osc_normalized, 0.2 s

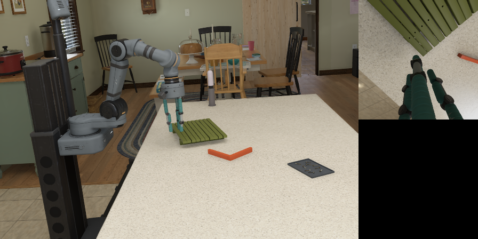R 522 -134 99, 3 -9 -100, 96 28 0, 40. Base. Camera 718 -1897 631, -10 96 -27, 99 8 -8

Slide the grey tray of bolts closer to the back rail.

[0.000, 0.000, 0.000, 0.000, 0.000, 0.000, 0.38, -0.011, -0.366, 0.002]
